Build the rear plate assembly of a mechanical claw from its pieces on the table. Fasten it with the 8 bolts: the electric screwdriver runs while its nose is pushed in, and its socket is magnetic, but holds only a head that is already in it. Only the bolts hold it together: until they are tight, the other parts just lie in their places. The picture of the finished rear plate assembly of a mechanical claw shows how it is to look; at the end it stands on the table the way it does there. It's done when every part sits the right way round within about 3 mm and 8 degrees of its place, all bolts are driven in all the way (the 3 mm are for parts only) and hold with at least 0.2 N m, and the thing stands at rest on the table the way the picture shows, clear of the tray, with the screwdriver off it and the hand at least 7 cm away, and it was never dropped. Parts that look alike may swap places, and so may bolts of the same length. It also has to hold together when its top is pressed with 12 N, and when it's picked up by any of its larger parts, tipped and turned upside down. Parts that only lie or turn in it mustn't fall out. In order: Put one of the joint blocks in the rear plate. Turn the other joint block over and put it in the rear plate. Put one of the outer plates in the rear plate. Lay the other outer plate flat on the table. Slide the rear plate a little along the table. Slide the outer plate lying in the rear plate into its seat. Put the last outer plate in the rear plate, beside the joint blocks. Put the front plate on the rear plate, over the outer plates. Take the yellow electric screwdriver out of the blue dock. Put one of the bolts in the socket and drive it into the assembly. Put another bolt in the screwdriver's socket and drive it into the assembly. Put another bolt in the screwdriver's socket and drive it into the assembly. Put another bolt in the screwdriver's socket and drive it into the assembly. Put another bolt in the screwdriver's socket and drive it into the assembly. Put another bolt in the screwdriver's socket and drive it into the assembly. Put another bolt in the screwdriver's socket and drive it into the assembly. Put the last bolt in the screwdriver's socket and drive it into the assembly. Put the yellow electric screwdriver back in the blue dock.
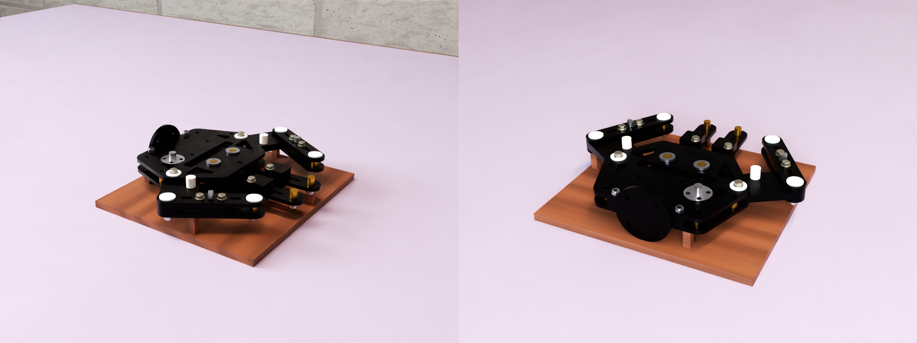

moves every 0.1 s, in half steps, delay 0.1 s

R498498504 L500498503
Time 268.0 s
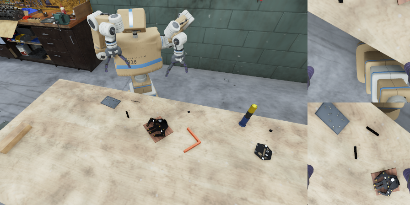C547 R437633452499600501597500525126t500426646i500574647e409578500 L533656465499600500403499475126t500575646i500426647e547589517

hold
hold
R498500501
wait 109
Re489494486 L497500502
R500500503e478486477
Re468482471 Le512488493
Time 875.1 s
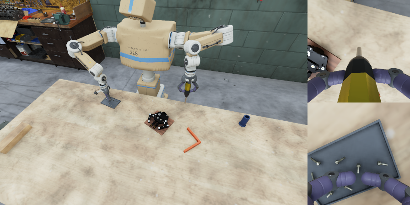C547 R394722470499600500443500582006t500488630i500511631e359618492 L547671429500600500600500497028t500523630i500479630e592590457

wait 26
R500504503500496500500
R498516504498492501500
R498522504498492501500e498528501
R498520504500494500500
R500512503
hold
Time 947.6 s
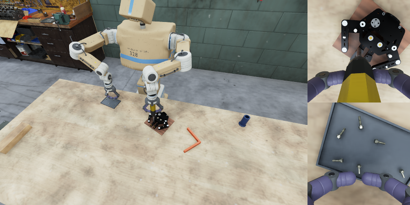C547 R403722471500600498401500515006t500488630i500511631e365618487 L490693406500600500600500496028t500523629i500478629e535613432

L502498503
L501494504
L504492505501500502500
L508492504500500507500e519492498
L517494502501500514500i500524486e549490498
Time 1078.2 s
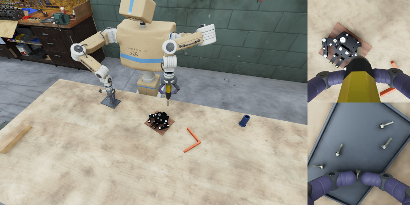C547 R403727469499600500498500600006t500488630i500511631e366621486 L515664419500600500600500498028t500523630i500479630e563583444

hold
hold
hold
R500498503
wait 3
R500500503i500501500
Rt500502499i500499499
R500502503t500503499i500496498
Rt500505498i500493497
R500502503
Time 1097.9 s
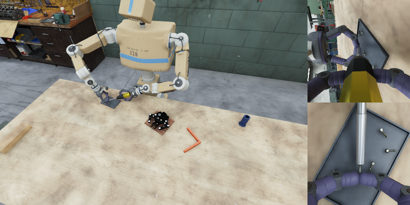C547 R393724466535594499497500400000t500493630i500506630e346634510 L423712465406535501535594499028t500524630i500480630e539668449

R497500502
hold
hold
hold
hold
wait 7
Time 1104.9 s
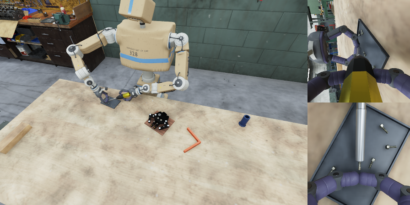C547 R392724466535594499497500400000t500493630i500506630e346634511 L423712465406535501535594499028t500524630i500480630e539668449

Rt500498500i500502500 L526474501
R504490499501500504500t500496500i500505500 L542460496499500496500
R506480495500498513500t500495500i500505500 L556452491498500491500
R514480489498494524500 L563448480501500484500
R522488483499492538500 L565450466501500474500e538414451
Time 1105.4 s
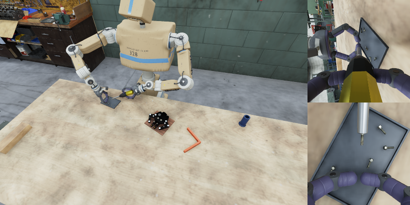C547 R393722465527596499499500400005t500488630i500511630e348632507 L434703463409541500541591499028t500524630i500480630e550660443

R521496482500492543500 L559454458499502468500
R518498484500492537500e558486427 L556454451498502464500
R511498492500496523500 L551458452500500463500
R506496498498498511500 L550460450498500461500e486378471
L548462451497500460500
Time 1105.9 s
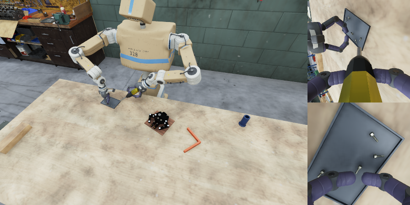C547 R396722461502600500504499400006t500488630i500511630e359630493 L449693451425566501566575497028t500524630i500479630e552632432

L548462451499500458500
L546466451500498460500
R501498502 L544468445500498460500
L540470447497500460500
L540472450497500460500
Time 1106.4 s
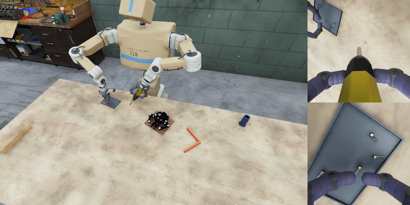C547 R396722461501600499504499400006t500488630i500511630e359630493 L460687439450586501586550497027t500524630i500479630e548613431

L538476451498500461500
L537478450500498460500e445448514
L537480450498498461500
L537482452498500461500
L538488454498500464500
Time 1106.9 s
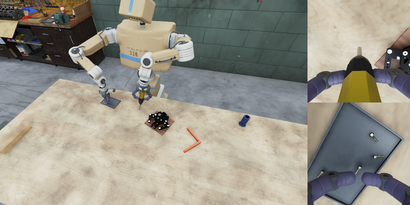C547 R396722461502600499504499400006t500488630i500511630e359630493 L470682426482598500598518497027t500523630i500479630e537599434

L539496456498500471500
L538506461497500480500
L537512472
L529510486499500496500
L518504494
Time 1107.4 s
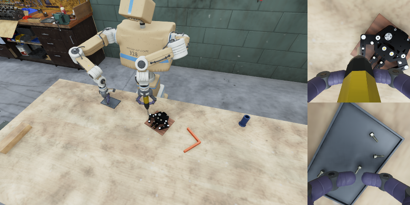C547 R396722461502600499504499400006t500488630i500511630e359630493 L480684416501600499600499496028t500523630i500479630e527596437

hold
hold
hold
hold
hold
hold
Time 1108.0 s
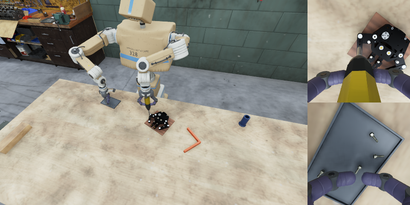C547 R396722461502600499504499400006t500488630i500511630e359630493 L481685415502600499600498496028t500523630i500479630e528597436

hold
hold
hold
hold
hold
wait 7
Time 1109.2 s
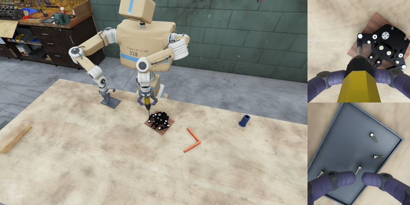C547 R396722461502600499504499400006t500488630i500511630e359630493 L481685415502600499600498496028t500523630i500479630e528597436

Lt500484491
hold
hold
hold
Li500523487
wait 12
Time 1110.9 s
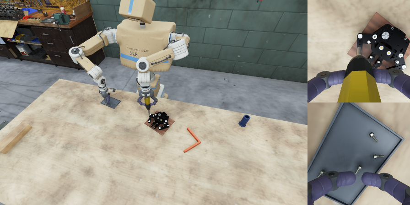C547 R396722461502600499504499400006t500488630i500511630e359630493 L481685415502600499600498496027t500523630i500479630e528597436

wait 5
L502498506
L503500510
L503502510
L503502508
L504502505
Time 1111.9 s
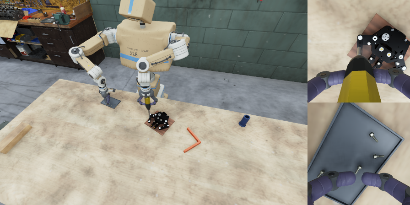C547 R396722461502600499504499400006t500488630i500511630e359630493 L481686416502600499600498496027t500523630i500479630e528597436

L502500503
L504500502
L503500500
L501500502
hold
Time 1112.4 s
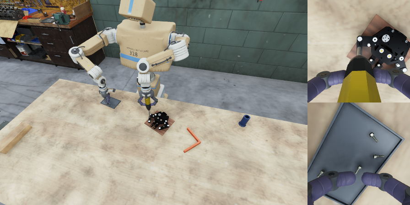C547 R396722461502600499504499400006t500488630i500511630e359630493 L481687416502600499600498496027t500523630i500479630e529598436

L502498503
hold
hold
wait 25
L502498503
L502502503
